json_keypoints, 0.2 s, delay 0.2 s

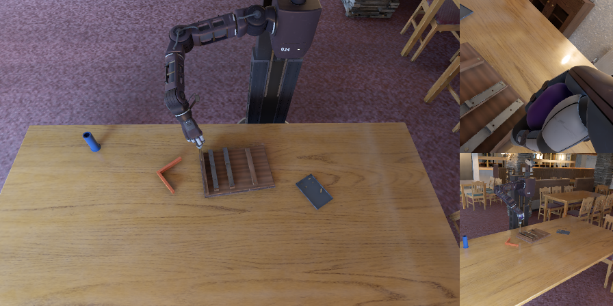R 468 -407 214, -7 18 -98, 92 39 1, 21, tips 13 22 104, 20 53 105, 6 57 104, -8 36 47, -18 35 43. Base. Camera 1132 -330 1180, -52 4 -85, 4 100 2
{"arm": {"points": [475.7, -428.3, 331.9, 448.7, -414.9, 214.0, 486.5, -398.7, 214.3], "thumb": [12.5, 21.6, 104.5], "index": [19.5, 53.4, 105.1], "middle": [5.6, 57.2, 104.3], "ring": [-8.2, 36.2, 46.9], "little": [-18.4, 35.3, 42.7]}, "base": [0.0, 0.0, 0.000]}

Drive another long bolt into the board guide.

{"arm": {"points": [474.7, -425.8, 327.3, 454.6, -409.6, 209.4, 479.0, -399.2, 209.6], "thumb": [12.9, 39.6, 98.8], "index": [18.7, 48.7, 103.9], "middle": [5.3, 45.1, 99.3], "ring": [-8.3, 35.6, 47.2], "little": [-17.9, 34.5, 42.6]}, "base": [0.0, 0.1, 0.000]}
